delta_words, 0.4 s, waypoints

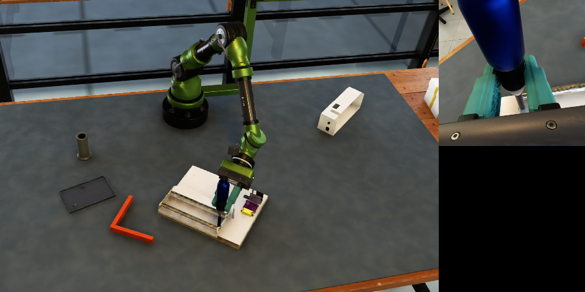R 85 1117 971, -41 42 -81, -89 0 45, 30. Camera 1243, 5 68 73, 100 -7 0

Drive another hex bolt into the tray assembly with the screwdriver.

R up 7 tipaway 0 close 10
